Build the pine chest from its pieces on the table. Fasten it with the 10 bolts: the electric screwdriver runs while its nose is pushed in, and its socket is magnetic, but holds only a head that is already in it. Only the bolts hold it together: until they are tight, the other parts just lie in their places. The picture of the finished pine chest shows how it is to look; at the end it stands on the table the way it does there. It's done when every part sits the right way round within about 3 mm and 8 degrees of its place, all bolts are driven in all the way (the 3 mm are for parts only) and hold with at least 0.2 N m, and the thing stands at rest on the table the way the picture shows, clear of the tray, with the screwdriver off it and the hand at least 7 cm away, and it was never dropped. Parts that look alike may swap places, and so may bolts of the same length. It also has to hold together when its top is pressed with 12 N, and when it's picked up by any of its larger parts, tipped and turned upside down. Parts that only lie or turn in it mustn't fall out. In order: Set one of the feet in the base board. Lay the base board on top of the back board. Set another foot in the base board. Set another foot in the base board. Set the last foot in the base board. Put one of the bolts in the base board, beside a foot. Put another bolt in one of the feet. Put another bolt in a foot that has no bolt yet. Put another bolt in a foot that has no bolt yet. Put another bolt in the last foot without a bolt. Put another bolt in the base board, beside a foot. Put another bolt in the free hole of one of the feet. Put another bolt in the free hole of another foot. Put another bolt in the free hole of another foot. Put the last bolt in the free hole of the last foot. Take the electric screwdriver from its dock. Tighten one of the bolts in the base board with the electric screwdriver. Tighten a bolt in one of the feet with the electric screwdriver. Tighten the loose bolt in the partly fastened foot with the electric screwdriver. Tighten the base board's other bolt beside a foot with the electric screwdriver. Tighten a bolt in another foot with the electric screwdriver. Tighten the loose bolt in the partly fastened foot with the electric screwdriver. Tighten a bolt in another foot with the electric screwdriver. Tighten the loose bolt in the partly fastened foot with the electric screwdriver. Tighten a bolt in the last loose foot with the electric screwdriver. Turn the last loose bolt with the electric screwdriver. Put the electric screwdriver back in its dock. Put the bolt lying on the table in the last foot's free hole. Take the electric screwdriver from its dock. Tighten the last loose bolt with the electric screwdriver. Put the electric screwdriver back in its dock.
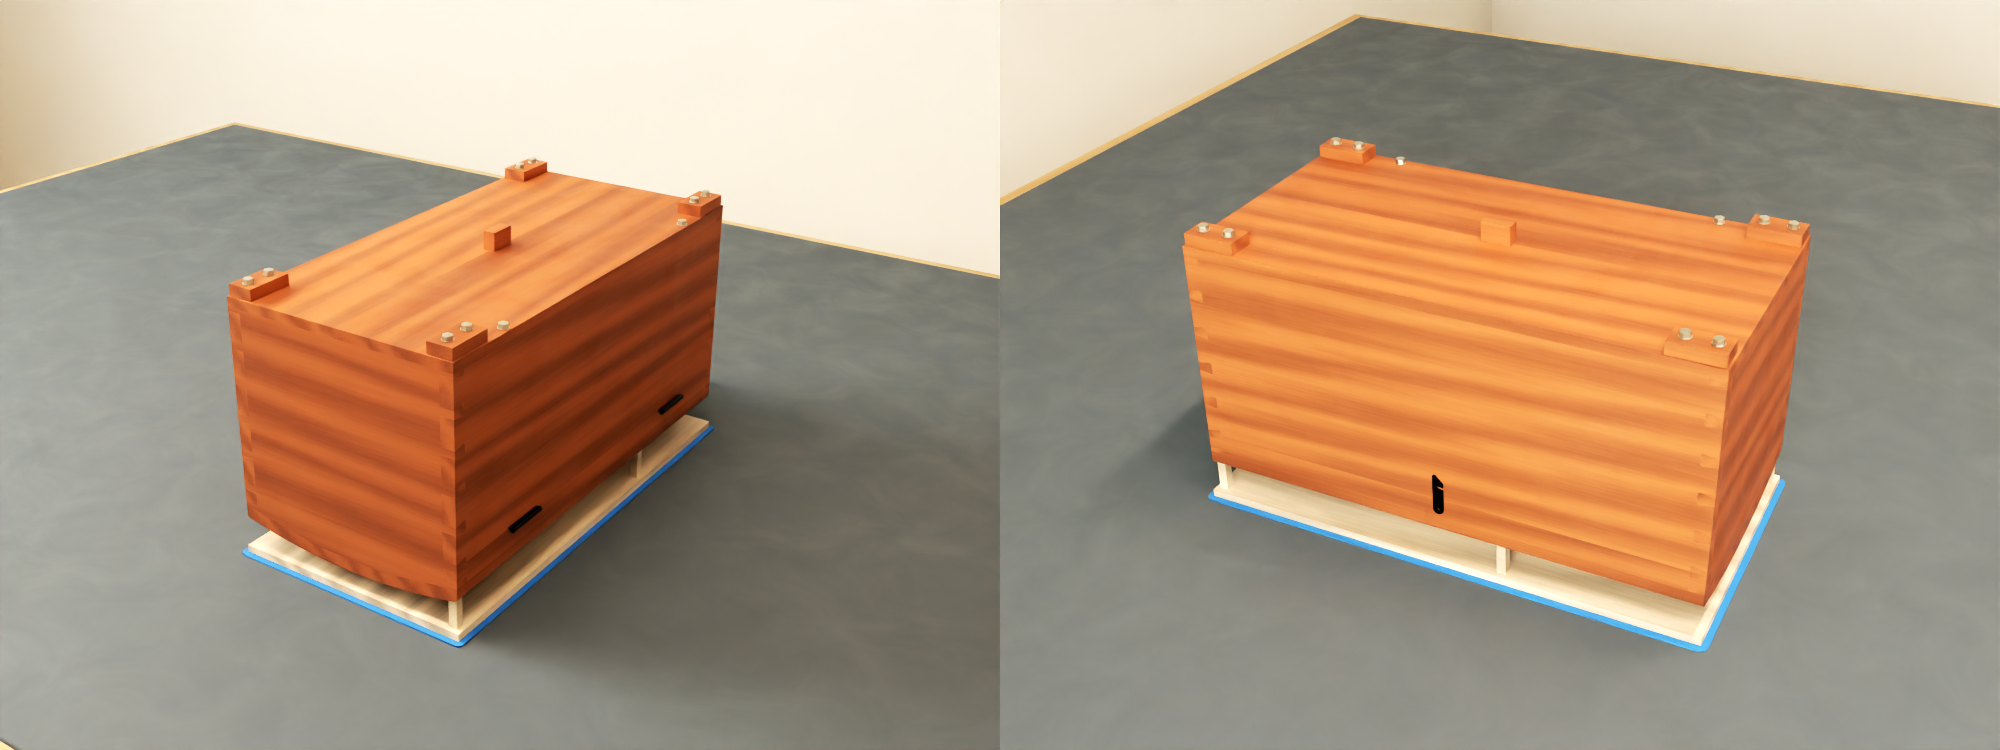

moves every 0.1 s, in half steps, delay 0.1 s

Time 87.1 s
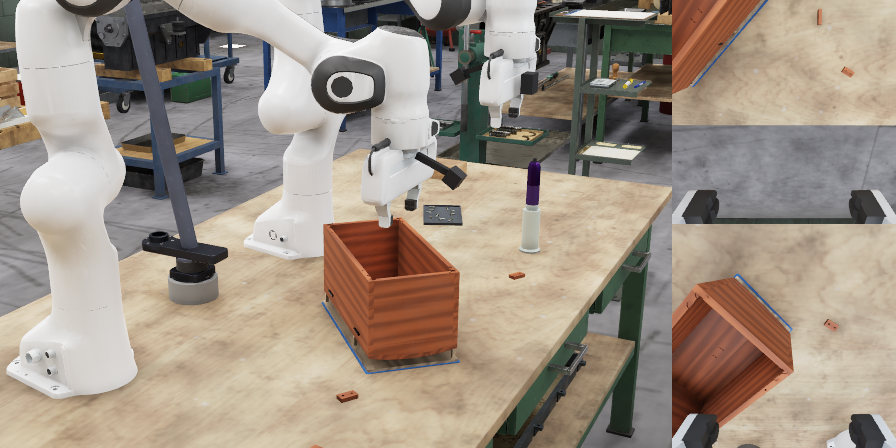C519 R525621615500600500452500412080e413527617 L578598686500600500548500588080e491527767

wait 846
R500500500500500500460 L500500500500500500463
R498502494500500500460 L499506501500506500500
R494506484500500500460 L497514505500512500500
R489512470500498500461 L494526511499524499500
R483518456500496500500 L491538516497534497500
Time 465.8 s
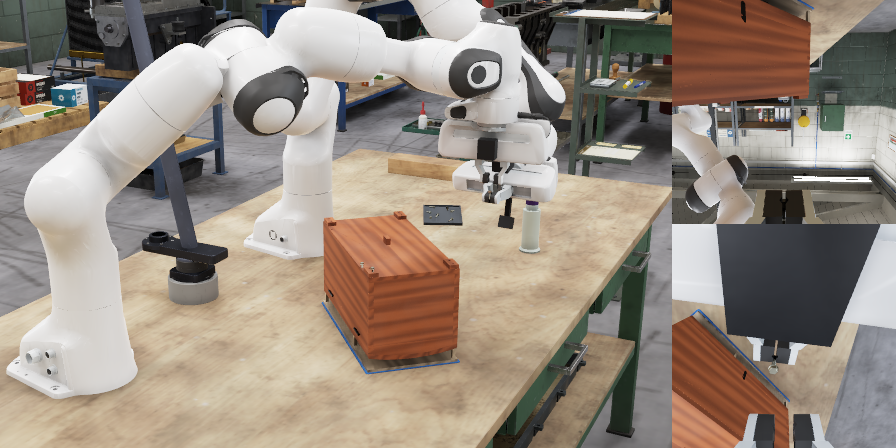C519 R573627685500600500592499462011e468567627 L573637688450519415586500449002e525538762

L498498483
L498500491
L500500497
hold
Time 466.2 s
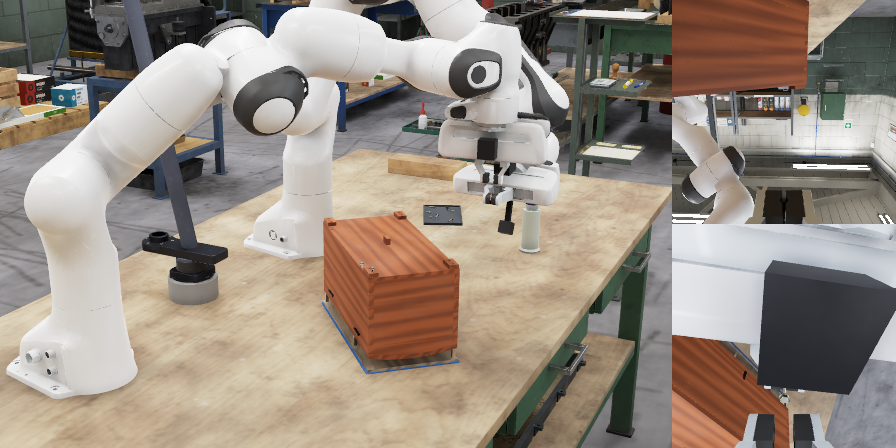C519 R573627685500600500592499461011e468567627 L573636685450515415586500449002e526539761

hold
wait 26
R501504499
R500512497
R497520497
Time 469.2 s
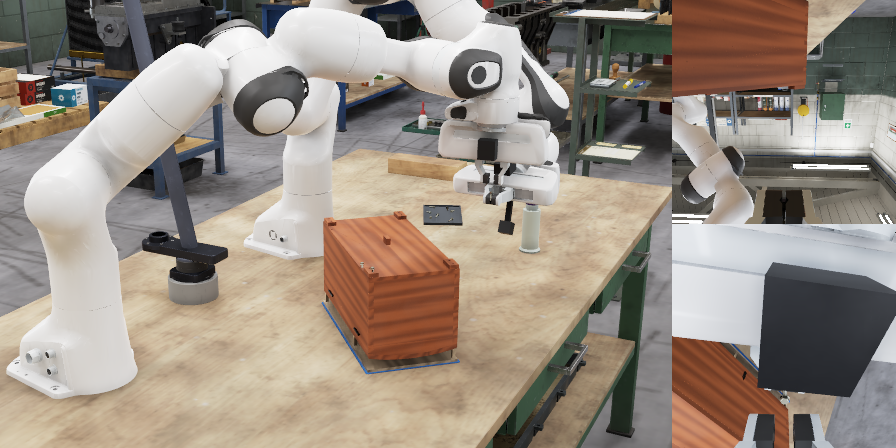C519 R573628685500600500592500462011e468567627 L573636685450515415586500449002e526539761

R497520497
R500516500
R501512499
R500510500
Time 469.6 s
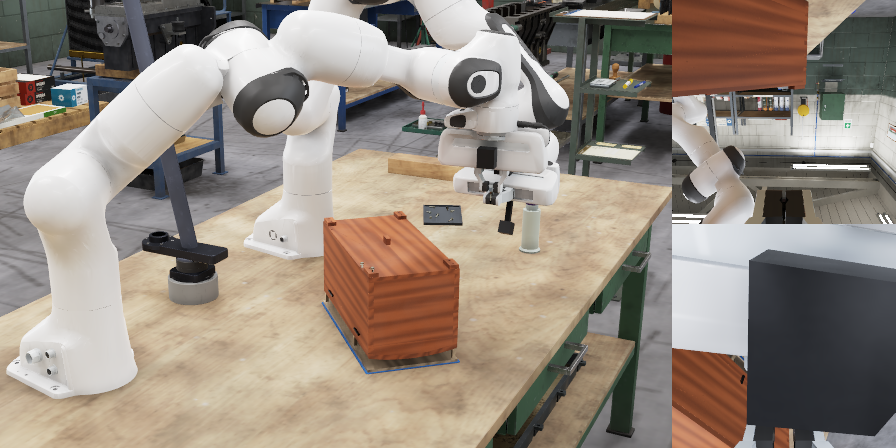C519 R572632684500600500592500462011e468567626 L573636685450515415586500449002e526539761

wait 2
R500500500
hold
R500500500500500500489
hold
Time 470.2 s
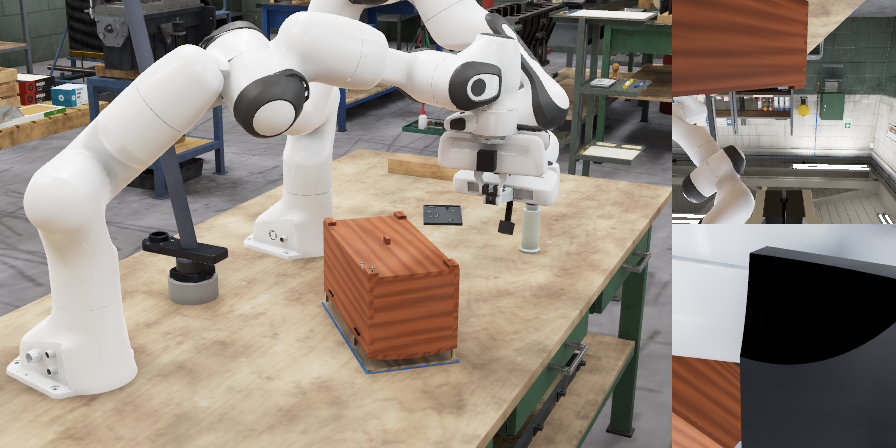C519 R572633684500600500592500462011e468567626 L573636685450515415586500449002e526539761

hold
hold
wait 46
L500500500500500500514
L500500500500500500508
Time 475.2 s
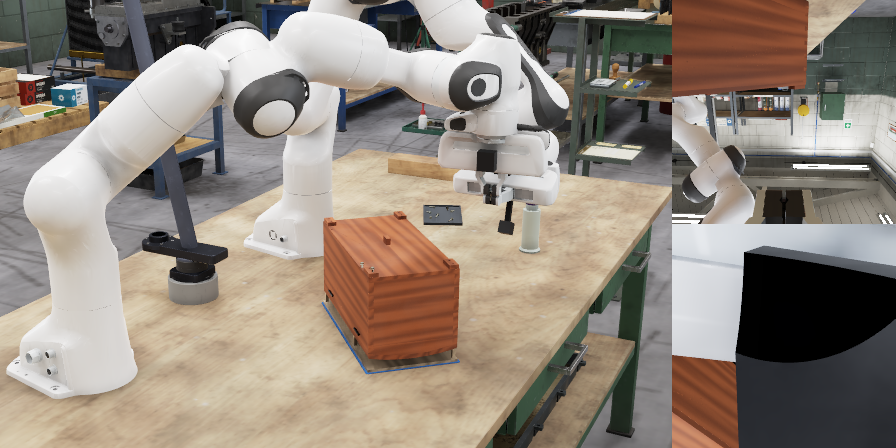C519 R573633684500600500592499462006e468567626 L573636685450515415586500449003e526539761

hold
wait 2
L503500503
L505500509
R499498499 L510498515503500500500
